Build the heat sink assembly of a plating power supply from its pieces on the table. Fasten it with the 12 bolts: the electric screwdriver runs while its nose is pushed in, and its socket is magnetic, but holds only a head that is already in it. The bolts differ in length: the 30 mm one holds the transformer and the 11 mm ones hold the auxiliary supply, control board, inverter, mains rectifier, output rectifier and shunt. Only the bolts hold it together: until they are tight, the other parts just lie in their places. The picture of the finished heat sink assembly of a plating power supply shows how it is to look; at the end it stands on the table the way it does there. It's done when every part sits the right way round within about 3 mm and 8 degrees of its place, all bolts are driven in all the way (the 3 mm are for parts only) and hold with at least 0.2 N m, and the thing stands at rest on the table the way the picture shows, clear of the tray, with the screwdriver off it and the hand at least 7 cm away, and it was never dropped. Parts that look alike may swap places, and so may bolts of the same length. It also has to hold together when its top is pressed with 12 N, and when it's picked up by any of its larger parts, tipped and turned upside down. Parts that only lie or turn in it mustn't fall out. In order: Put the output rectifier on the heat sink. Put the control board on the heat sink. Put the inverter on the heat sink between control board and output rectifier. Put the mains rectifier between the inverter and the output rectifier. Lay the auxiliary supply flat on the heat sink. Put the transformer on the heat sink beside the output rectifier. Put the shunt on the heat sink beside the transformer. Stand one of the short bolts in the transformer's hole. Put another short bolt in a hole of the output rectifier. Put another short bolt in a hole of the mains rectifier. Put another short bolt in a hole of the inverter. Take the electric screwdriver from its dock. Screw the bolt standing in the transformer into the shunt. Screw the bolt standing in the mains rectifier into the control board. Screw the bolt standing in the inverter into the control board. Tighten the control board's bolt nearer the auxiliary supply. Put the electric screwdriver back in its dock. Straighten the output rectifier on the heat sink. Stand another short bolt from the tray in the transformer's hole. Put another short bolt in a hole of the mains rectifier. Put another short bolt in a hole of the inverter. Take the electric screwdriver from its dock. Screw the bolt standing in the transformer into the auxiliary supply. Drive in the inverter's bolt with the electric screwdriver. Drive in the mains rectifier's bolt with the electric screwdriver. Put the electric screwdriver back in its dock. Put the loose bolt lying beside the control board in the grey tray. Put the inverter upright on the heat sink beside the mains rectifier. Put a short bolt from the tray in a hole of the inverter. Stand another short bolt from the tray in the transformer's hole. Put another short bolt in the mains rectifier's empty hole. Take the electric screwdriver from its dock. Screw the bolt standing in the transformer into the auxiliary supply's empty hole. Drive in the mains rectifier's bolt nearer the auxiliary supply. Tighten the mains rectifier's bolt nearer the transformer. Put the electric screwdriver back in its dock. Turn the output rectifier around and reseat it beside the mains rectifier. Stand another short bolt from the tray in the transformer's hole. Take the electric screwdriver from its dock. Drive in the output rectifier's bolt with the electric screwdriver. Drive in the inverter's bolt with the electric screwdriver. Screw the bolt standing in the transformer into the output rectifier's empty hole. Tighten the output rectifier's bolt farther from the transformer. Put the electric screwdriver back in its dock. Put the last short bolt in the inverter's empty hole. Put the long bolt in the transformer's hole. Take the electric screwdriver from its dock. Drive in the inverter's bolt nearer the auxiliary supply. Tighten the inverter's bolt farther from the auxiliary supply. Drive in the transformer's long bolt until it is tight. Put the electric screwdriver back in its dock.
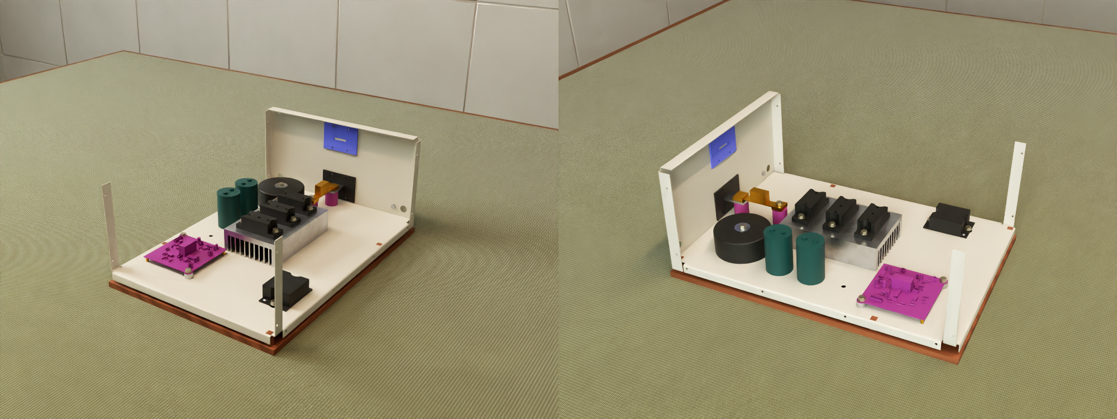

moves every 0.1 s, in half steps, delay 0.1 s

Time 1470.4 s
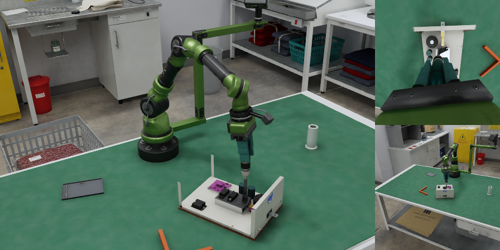C527 R541674536513599494456500410030e494605605

R500492500
R501490498
R501490498
R500488500
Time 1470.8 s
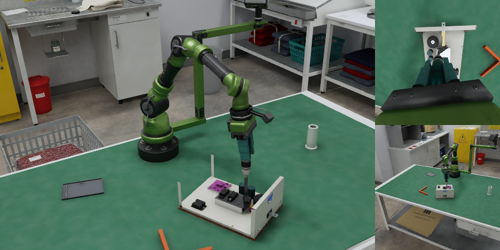C527 R542673536513599494456501410030e494605605

R500486500
R500480500
R498476501
R495476503
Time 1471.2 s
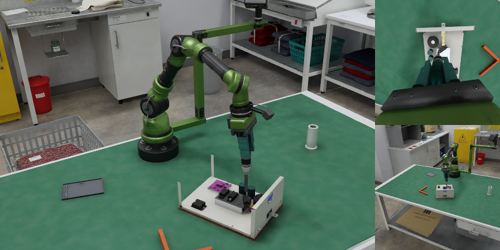C527 R542670536513599494456500410030e494604605

R493480504
R491486503
R493490504
R495494503
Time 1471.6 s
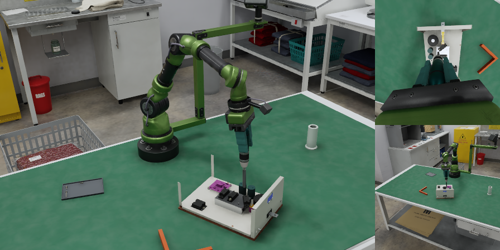C527 R540666536513599494456500410030e492603606

hold
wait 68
R498498499
R492498498
R483500495
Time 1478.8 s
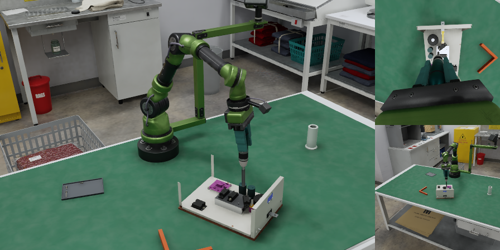C527 R539666537513599494456500410030e492603607

R469500493
R462500487501500502500
R459498483
R460498486
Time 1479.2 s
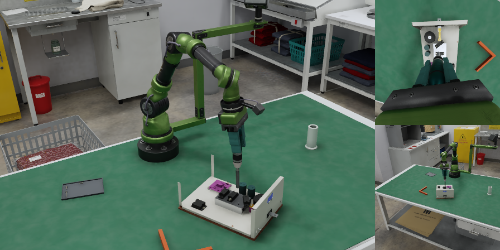C527 R534666535513599494456500410030e490602607

R467498490
R481498494
hold
hold
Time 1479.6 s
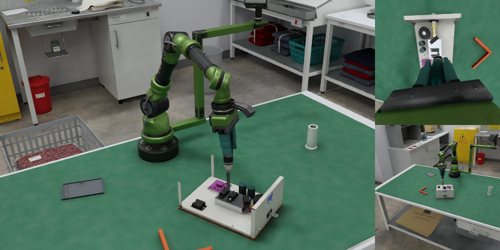C527 R527666533512599494456500410030e487601606

hold
R500498500
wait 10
R502504501
R504510499
R507518496
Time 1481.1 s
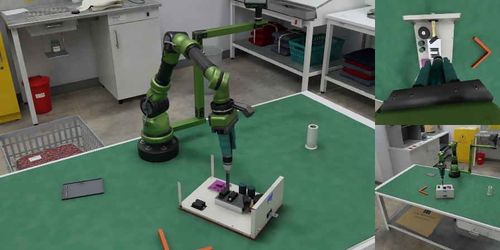C527 R527667532512599494456500410030e487601606

R511524493
R508524494
R505516497
R502506499
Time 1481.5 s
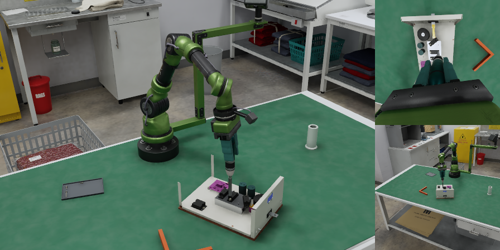C527 R529671531512599495456500410030e489603604

hold
hold
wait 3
R499498498
R497498497
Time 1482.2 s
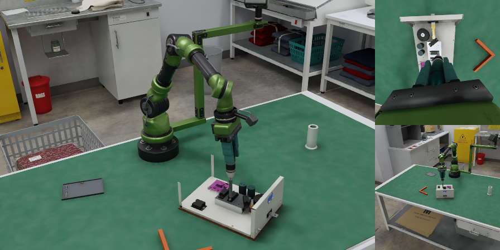C527 R529672531512599494456500410030e490603604

hold
hold
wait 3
R500502500
R500504500
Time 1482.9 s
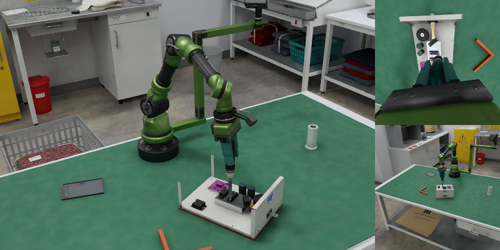C527 R529672531512599494456500410030e490603604

R500506500
R500504500
R500504500
R500504500
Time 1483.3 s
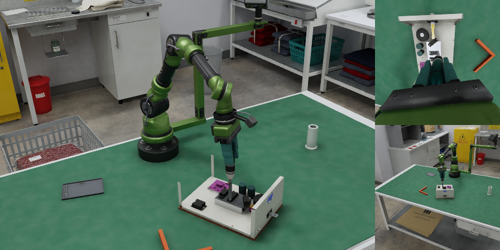C527 R529674531512599494456500410030e490603604

hold
R500498500
hold
hold
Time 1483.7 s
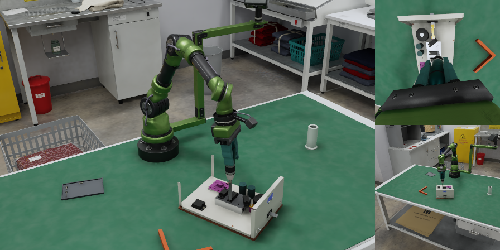C527 R529674531512599494456500410030e490603604

hold
hold
hold
hold
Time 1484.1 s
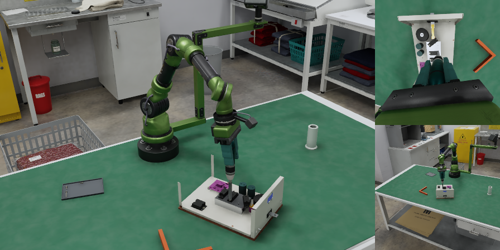C527 R529674531512599494456500410030e490603604

R499500502
hold
R497500503
hold
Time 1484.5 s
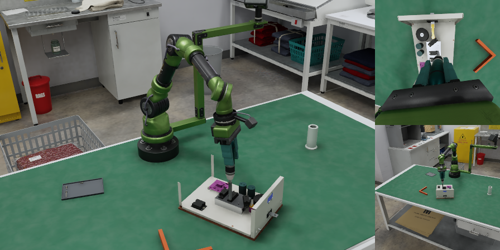C527 R529674531512599494456500410030e490603604

R499498504
hold
R499498502
hold
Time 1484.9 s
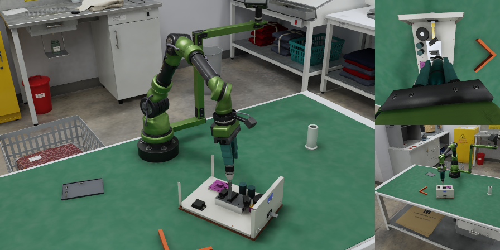C527 R528674532512599494456500410030e489603604

R498500499
hold
hold
hold
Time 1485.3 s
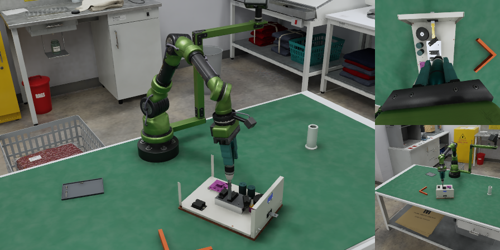C527 R528675532513599494456500410030e489603605

R501498502499500502500
R501500502
R502506501
R500512500
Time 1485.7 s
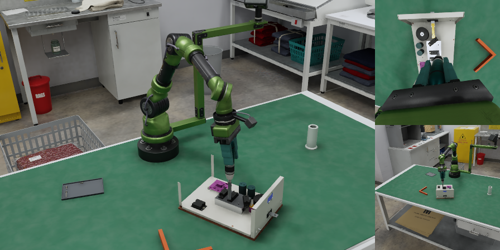C527 R529675532512599494456500410030e489603605

R500514500
R500512500
R500512500
hold
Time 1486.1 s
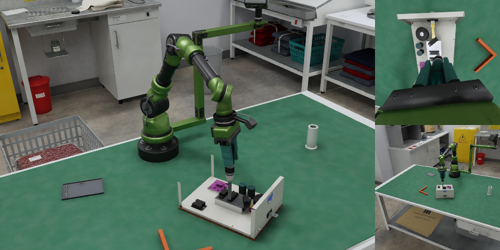C527 R529676532512599494456500410030e490603605

R500512500
R500514500
hold
hold
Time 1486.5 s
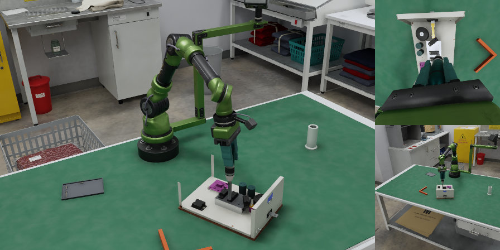C527 R529676532512599494456500410030e490603604

hold
R499514502
hold
hold
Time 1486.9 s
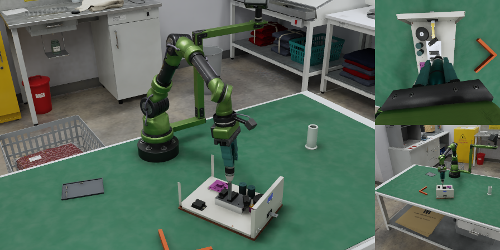C527 R528676532512599494456500410030e490603604

R500514500
hold
hold
hold
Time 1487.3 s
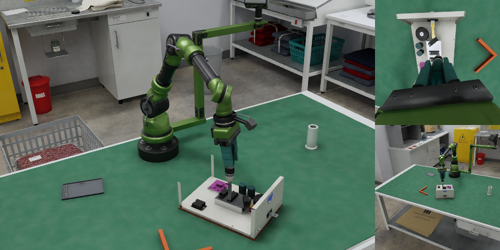C527 R529676532512599494456500410030e490603604

R500514500
hold
hold
R499514502
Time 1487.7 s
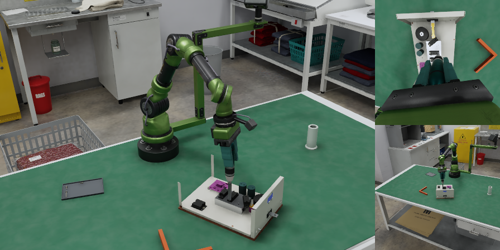C527 R529676532512599494456500410030e490603604

hold
hold
R500514500
hold
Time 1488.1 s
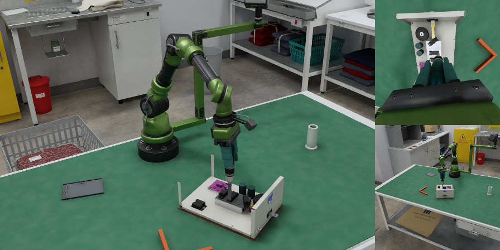C527 R529676532512599494456500410030e490603604

hold
hold
hold
hold
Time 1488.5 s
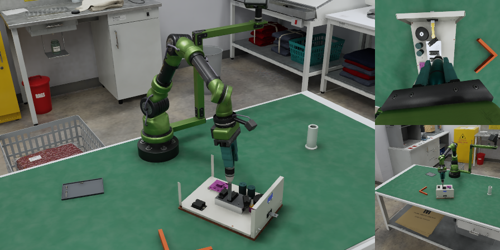C527 R529677532512599494456500410030e490603604

hold
hold
hold
R500512500
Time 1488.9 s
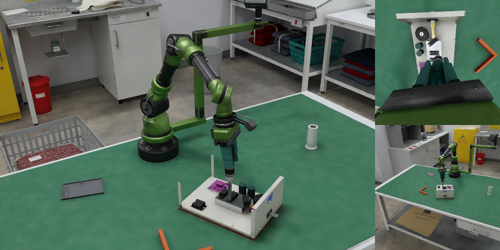C527 R529677532512599494456500410030e490603604

hold
hold
hold
hold
